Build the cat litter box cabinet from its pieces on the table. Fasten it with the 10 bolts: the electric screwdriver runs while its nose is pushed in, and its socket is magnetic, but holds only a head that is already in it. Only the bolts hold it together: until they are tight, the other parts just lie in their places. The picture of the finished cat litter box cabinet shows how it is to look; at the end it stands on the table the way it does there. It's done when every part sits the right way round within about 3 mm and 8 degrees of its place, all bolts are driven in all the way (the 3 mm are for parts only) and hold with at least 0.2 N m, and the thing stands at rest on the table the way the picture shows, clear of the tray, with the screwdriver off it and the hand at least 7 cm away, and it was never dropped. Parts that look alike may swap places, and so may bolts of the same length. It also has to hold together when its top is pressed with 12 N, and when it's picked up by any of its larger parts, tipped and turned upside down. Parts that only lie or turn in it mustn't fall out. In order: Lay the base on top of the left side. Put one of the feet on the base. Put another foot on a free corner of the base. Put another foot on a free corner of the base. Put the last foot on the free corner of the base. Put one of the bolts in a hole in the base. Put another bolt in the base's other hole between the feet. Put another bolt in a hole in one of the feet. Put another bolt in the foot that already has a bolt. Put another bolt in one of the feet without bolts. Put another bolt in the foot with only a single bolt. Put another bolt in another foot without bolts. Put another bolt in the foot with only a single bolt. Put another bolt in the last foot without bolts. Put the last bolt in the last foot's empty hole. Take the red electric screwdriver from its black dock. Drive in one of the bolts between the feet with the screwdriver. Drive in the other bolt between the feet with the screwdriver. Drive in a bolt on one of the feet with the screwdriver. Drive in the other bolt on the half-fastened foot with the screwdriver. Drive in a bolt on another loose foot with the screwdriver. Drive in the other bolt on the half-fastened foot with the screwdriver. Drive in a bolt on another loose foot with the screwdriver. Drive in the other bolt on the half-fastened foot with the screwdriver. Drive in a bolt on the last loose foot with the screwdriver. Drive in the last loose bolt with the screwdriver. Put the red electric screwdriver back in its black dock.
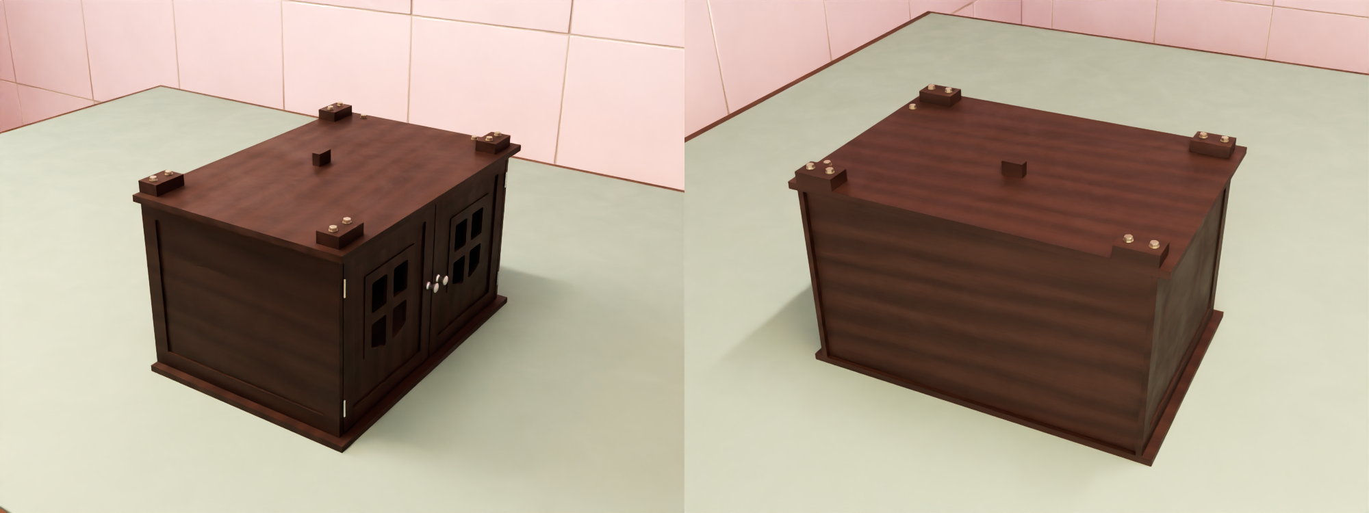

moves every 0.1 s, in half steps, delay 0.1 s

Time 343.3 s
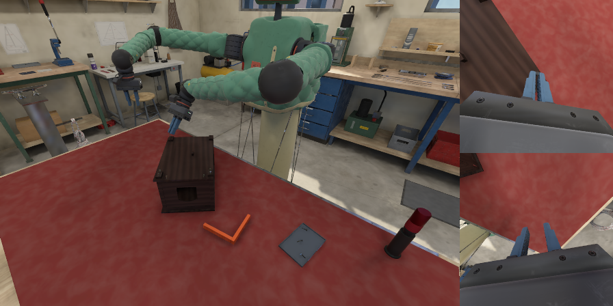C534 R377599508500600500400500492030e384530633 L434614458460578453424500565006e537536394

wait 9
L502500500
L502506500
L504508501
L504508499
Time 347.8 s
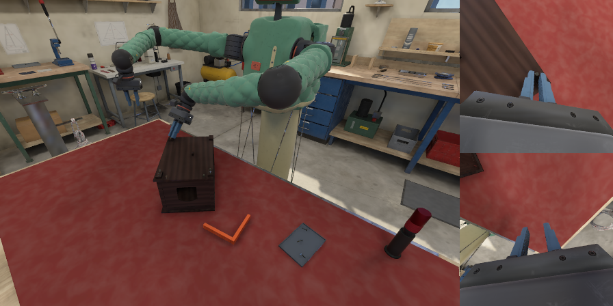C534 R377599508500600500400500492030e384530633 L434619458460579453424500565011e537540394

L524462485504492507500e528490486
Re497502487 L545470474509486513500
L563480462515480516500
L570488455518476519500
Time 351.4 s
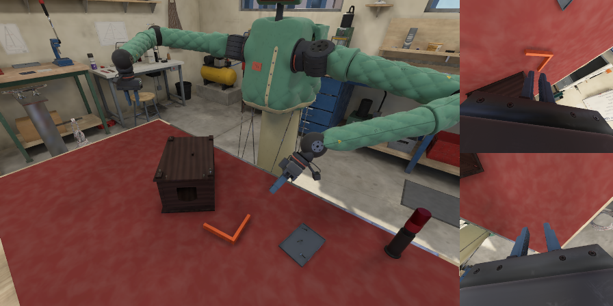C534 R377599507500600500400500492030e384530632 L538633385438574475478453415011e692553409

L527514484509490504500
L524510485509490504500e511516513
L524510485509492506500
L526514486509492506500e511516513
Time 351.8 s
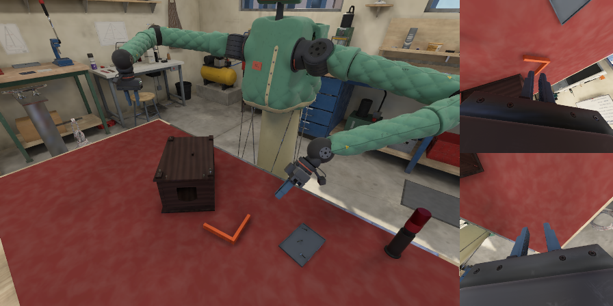C534 R377599507500600500400500492030e384530632 L543636382438574475485458410011e696554413

L524512485509490504500
L524512487509490504500e508516510
L522508485509492504500
L526516486509492504500e508514510
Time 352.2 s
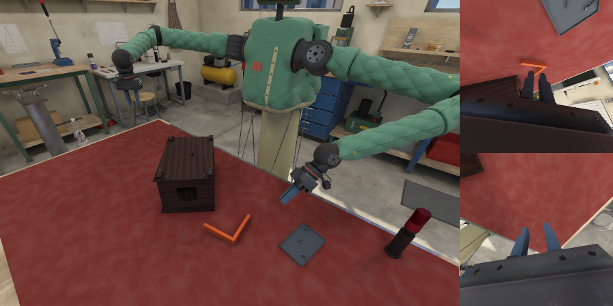C534 R377599507500600500400500492030e384530632 L548638379437574476492464407011e699554415

L527516484509490506500
L529514482511488507500e508508510
L534516479513488507500
L538522478515486508500
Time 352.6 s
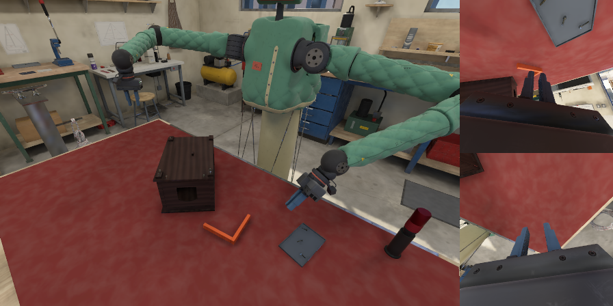C534 R377599507500600500400500492030e384530632 L553642375435573478500470404011e701553417

L543524473517484508500
L551526467520482509500
L561534461524480510500
L565542460526478510500
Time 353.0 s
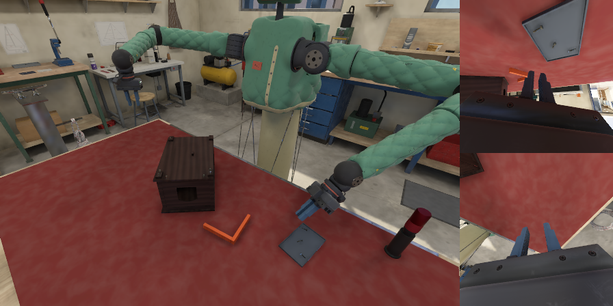C534 R377599507500600500400500492030e384530632 L563648368434572480513485402011e702547418

L554542466522480509500
L530542476515486508500
L513538487507492504500
L503520497
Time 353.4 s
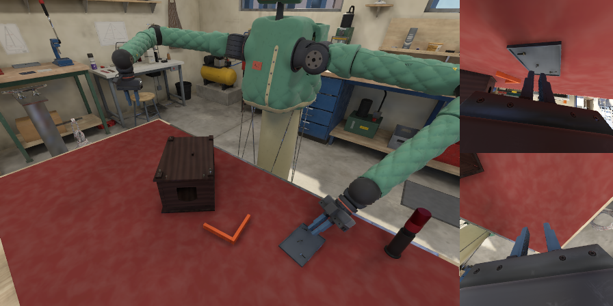C534 R377599507500600500400500492030e384530632 L571658361431570482525500403011e702546418

hold
hold
hold
hold
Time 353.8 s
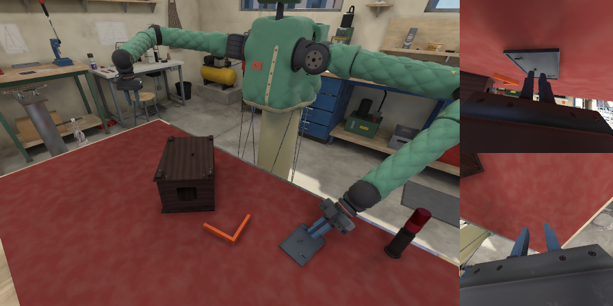C534 R377599507500600500400500492030e384530632 L572659360432571482526500403011e702549418

L500496502
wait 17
L496498501
L484502498e499554506
L472508495502502500500
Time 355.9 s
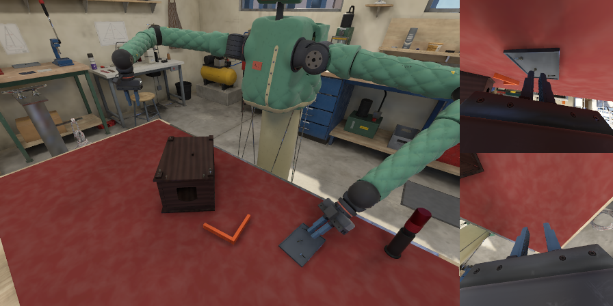C534 R377599507500600500400500492030e384530632 L571659360432571481526500403011e702550418

L470514495502504500500
L469512491
L477512494
L486512499
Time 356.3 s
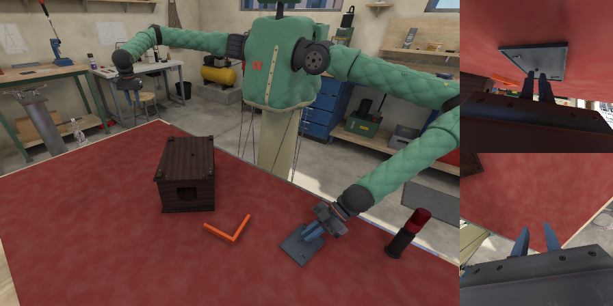C534 R377599507500600500400500492030e384530632 L565662359431570483524501403011e702563420

L496506501
L500504502
hold
hold
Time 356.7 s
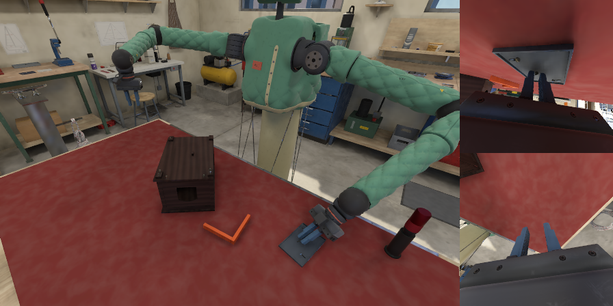C534 R377599507500600500400500492030e384530632 L563665358431570483524501403011e701568420

hold
hold
L501498502500500500489
hold
hold
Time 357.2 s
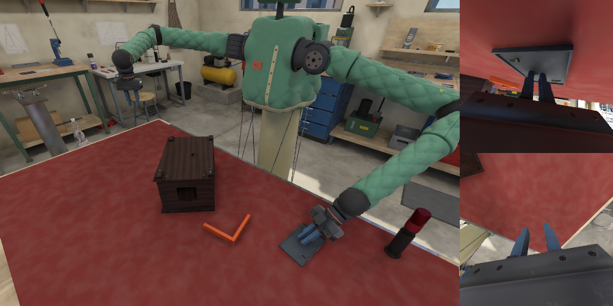C534 R377599507500600500400500492030e384530632 L563665358431570483524501403011e701568420

hold
hold
hold
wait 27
L500492502
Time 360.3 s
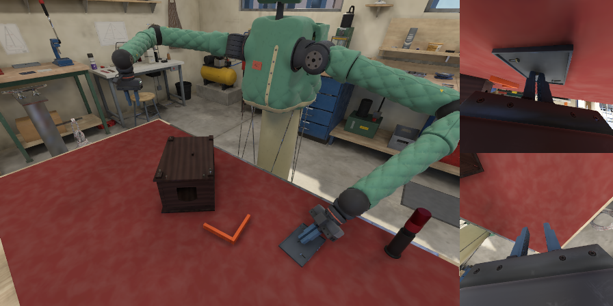C534 R377599507500600500400500492030e384530632 L563665358431570483524501403006e701568420

L500472502
L500444500
L502416500
L501402502
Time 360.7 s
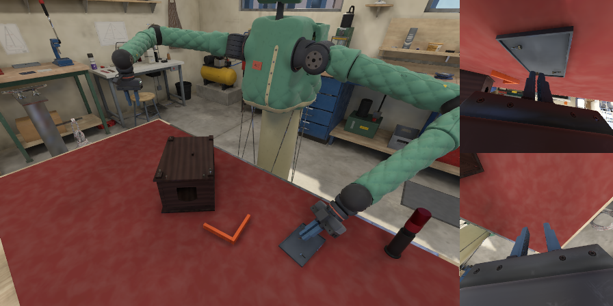C534 R377599507500600500400500492030e384530632 L563658358431571483524501403006e701563420

L500392502
L500390502500502500500
L500390502
L501394502
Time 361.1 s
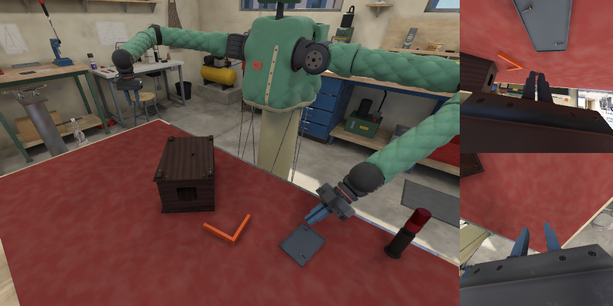C534 R377599507500600500400500492030e384530632 L563636358431571484524501403006e702542418

L501396502
L501390502
L499392504
L499390504
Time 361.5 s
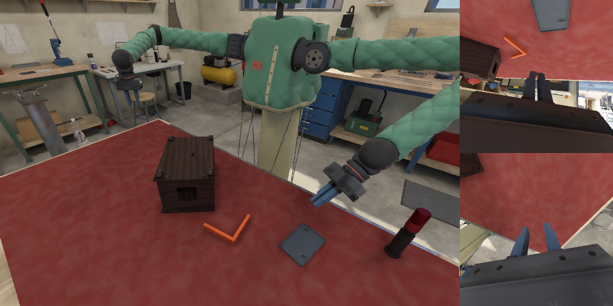C534 R377599507500600500400500492030e384530632 L563615358431571484524501403006e702521419

L501394504
L501398502
L501412502
L500428502
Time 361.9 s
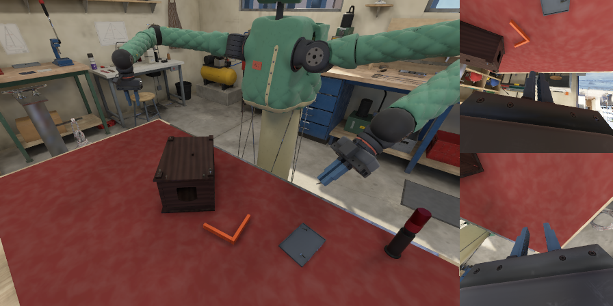C534 R377599507500600500400500492030e384530632 L563593358431571484524501403006e703508425

L500458502
L501484502
hold
hold
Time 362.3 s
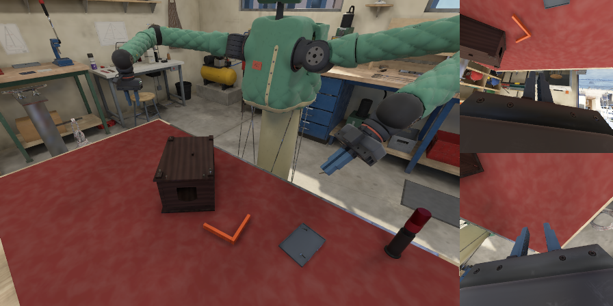C534 R377599507500600500400500492030e384530632 L563586358431571484524501403006e704504427

hold
hold
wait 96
Le500522492
Le506538493
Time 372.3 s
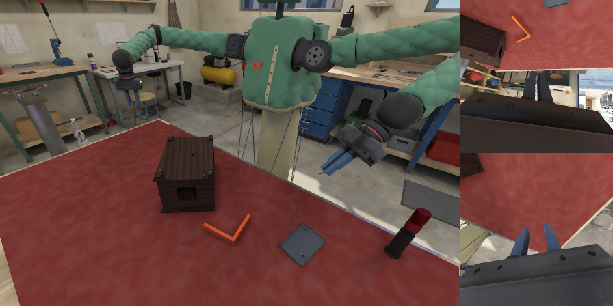C534 R377599507500600500400500492030e384530632 L563586358431571484524501403006e704504427

Le508550494
Le510552492
Le509552490
Le506550491
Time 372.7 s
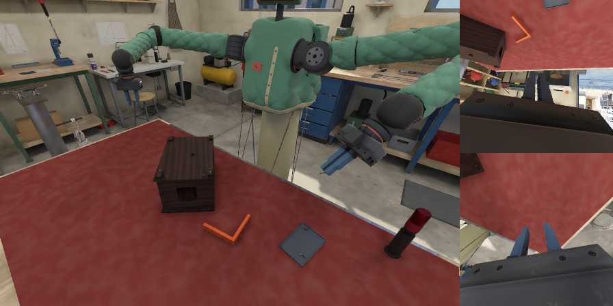C534 R377599507500600500400500492030e384531632 L563587358431571484524501403006e706510428

Le506552491
Le504550491
Le504542491
Le502544490
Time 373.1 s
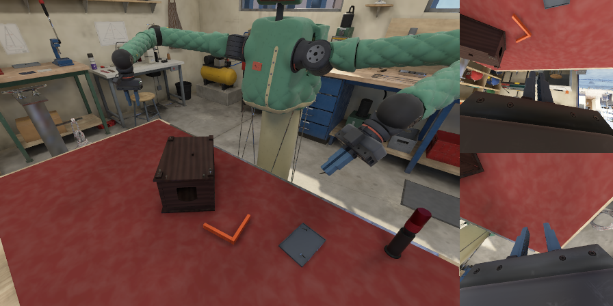C534 R377599507500600500400500492030e384530632 L563586358431571484524501403006e708517428

Le500542492
Le500540492
Le500538492
Le498534489
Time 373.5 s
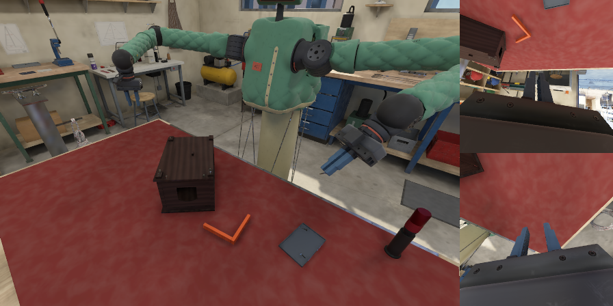C534 R377599507500600500400500492030e384531632 L563587358431571484524501403006e709523428

hold
Le496530491
hold
Le496534491
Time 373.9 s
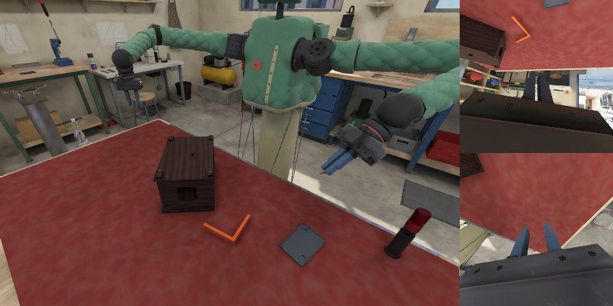C534 R377599507500600500400500492030e384530632 L563586358431571484524501403006e710526428

hold
Le496528489
hold
Le494528490
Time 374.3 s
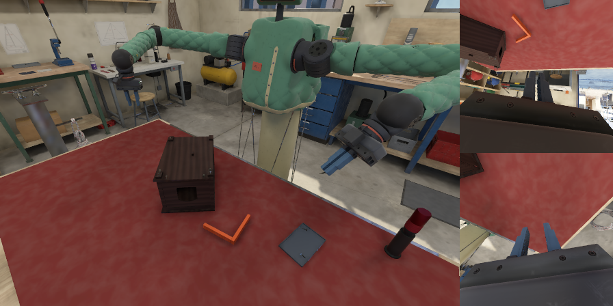C534 R377599507500600500400500492030e384530632 L563586358431571484524501403006e711530429

Re496504489
Le496526491
hold
Le494534490
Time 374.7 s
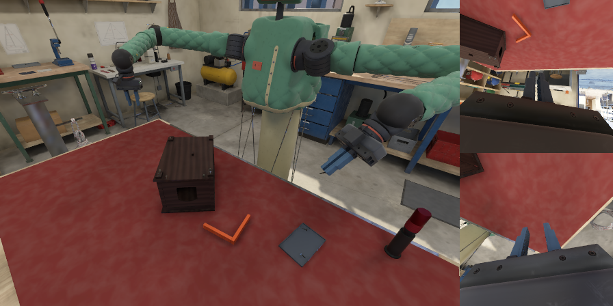C534 R377599507500600500400500492030e384530632 L563586358431571484524501403006e711532429

Re496492489
Le494520490
Re497492487
Le494530490
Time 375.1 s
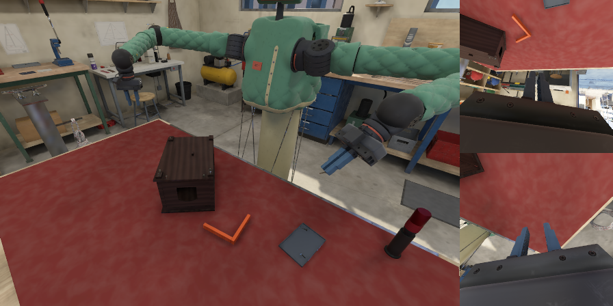C534 R377599507500600500400500492030e384530632 L563586358431571484524501403006e711534429

Re497488487
Le494526490
Re496492489
Le494526490
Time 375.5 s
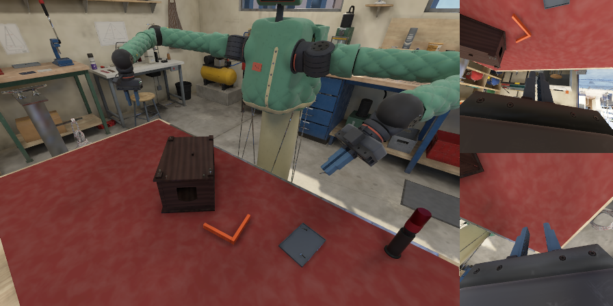C534 R377599507500600500400500492030e384530632 L563586358431571484524501403006e711537429

Re495490488
Le494526490
Re495488486
Le494528490
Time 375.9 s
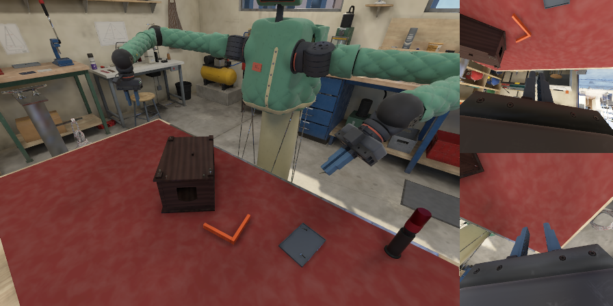C534 R377598507500600500400500492030e384530632 L563586358431571484524501403006e712538429

Re496488489
Le494530490
Re495488486
R501504504 Le492526490
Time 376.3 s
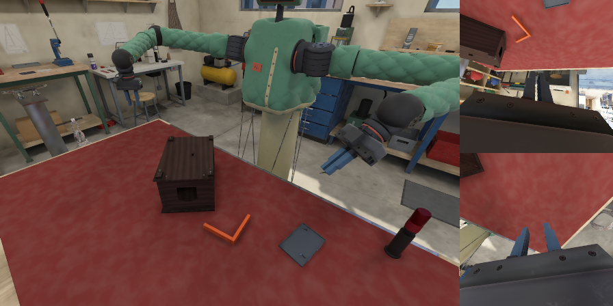C534 R377598507500600500400500492030e384531632 L563586358431571484524501403006e712541429

Re495488488
Le492524490
Re495488488
Le492516490
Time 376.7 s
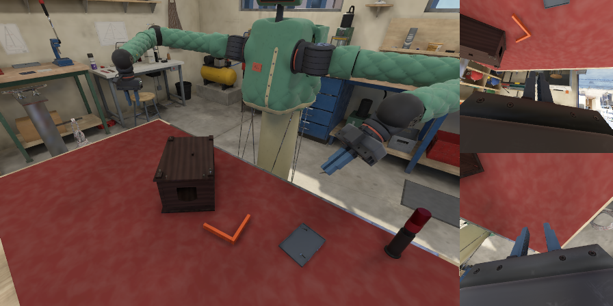C534 R377598507500600500400500492030e384530632 L563586358431571484524501403006e712543429

Re495488488
Le492514490
Re496488489
Le492514490
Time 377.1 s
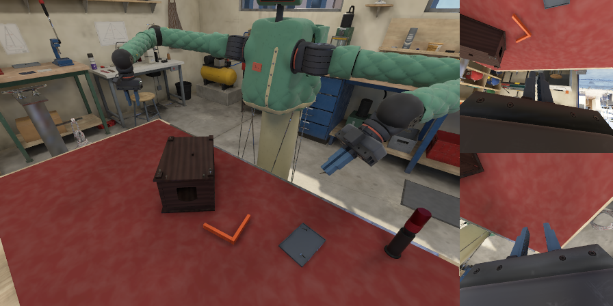C534 R377598507500600500400500492030e384530632 L563586358431571484524501403006e712543429

Re496490489
Le492512490
hold
L491488510496502499500
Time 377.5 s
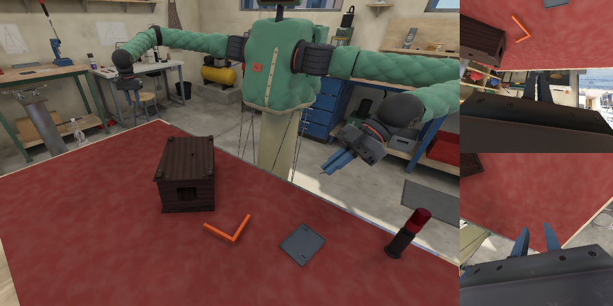C534 R377599507500600500400500492030e384530632 L563586358431571484524501403006e712544429

L479464518490506498500
L461472534483514494500
L446490547478520491500
L434504554474522490500
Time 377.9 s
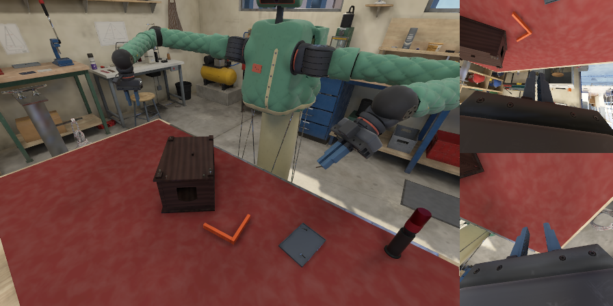C534 R378599507500600500400500492030e384532632 L559582361432571483519494402006e710545427

L436510553474522490500
L436512554472524487500
L437510555472524487500
L437510555474524488500
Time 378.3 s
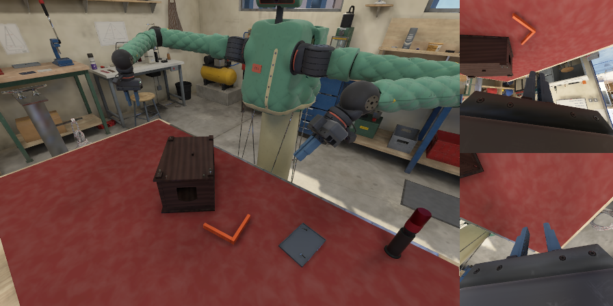C534 R377599507500600500400500492030e384532632 L546585372435573480501474403006e703544419

L440510553474524488500
L438510553472526487500
L436510553474526488500e432498440
L436510551474524488500
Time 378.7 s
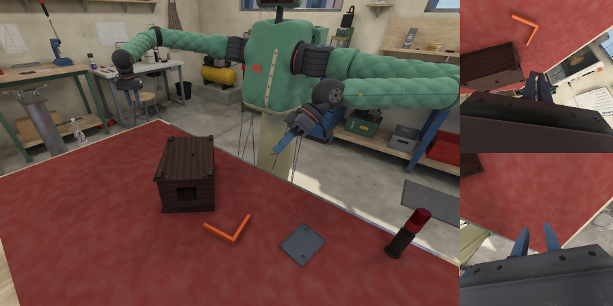C534 R377599507500600500400500492030e384532632 L533588383437574477481456412006e693545409

L436510553475524486500
L438512551477524486500e417502441
Re496506489 L436510554475526486500
L438510553475524486500e405498442
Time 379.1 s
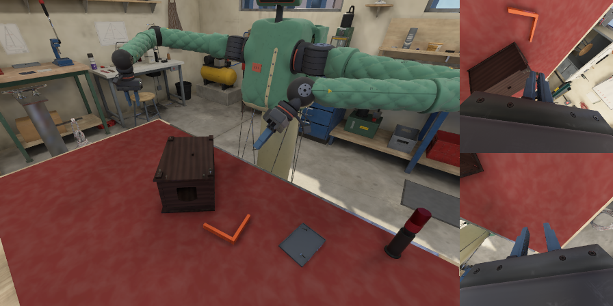C534 R377599507500600500400500492030e384531632 L520591393440576474462445426006e679545398

L438510551477524486500
L436508551477526486500
L438510551475526484500
L438510551475524484500e388494454
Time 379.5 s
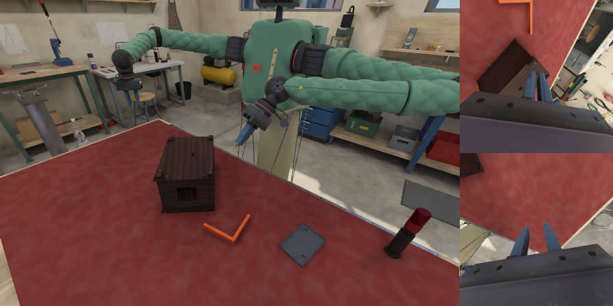C534 R377599507500600500400500492030e384532633 L506593404443577471444438445006e660545388

L438510553477524484500
L436510553477526484500e381490465
Re497508487 L438512553477526484500
L438510553477526484500e376486476
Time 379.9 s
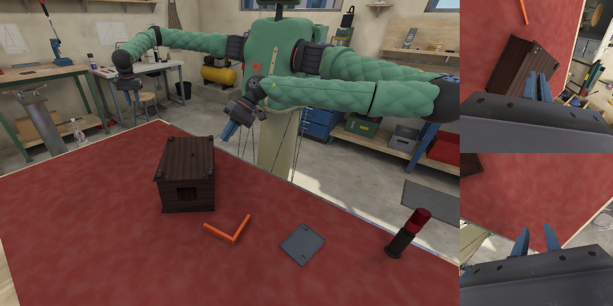C534 R377600508500600501400500492030e384530633 L493596415446578468429437468006e637544380

Re497514487 L440516553477524484500
L436504551477526484500e378476487
L438516553479526483500
L436504551479526483500e377474499
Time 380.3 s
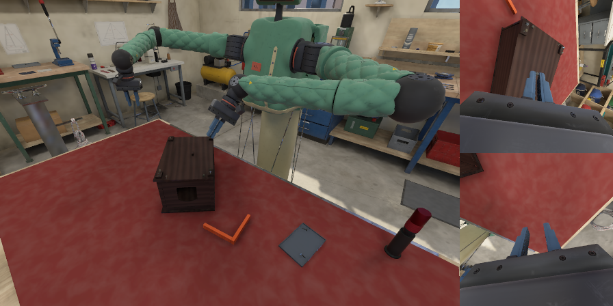C534 R377600508500600500400500492030e384532633 L480600426449578464418443493006e612541377

L441510550479524483500
L440512551478526482500e378478512
Re497500485 L442512552479526483500
L440508553480526481500
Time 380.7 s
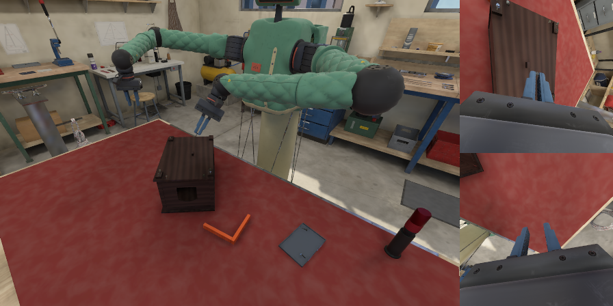C534 R377600508500600500400500492030e384532633 L466602436452578461412455517006e587536378

L438506551480526481500e382476527
Re495500486 L438512551480526481500
L438512553482526481500
L437514555482526481500e389484543
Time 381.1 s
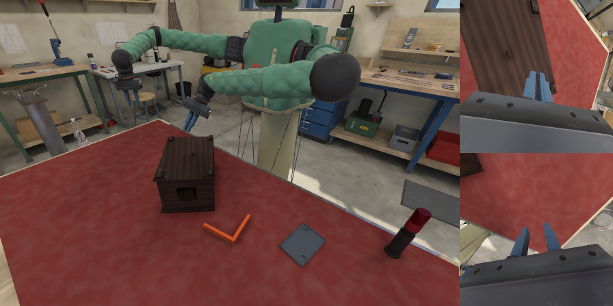C534 R377599507500600500400500492030e384531633 L452604447455579458413471540006e563530384

L438508553482524481500
L442512552482526481500e399482552
L445520550482526481500
L461526536487518487500
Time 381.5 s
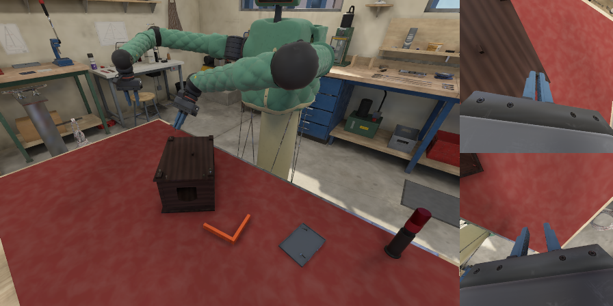C534 R377600508500600500400500492030e384531633 L439608458458579455419490558006e541525394

L476534521492510492500e451516525
L494526507
L501510502500502500500
hold
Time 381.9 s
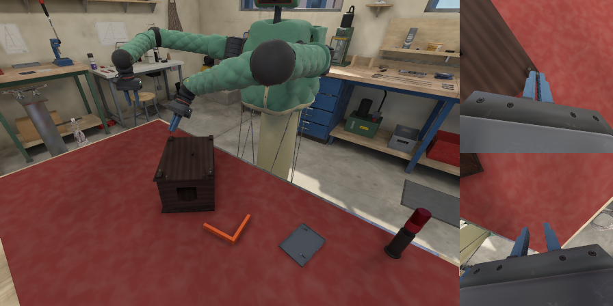C534 R377599507500600500400500492030e384531632 L433614463460579453424500565006e531526399

hold
L502496500
hold
hold
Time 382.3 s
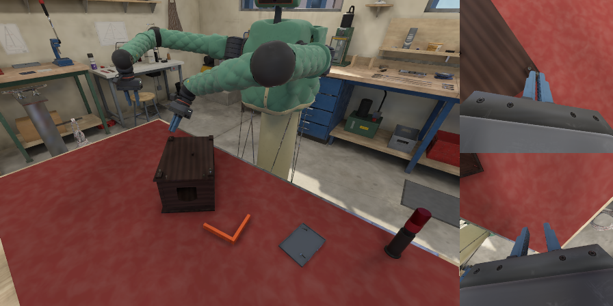C534 R377599508500600500400500492030e384531633 L433614464459579454425500566006e531526399

hold
hold
hold
hold
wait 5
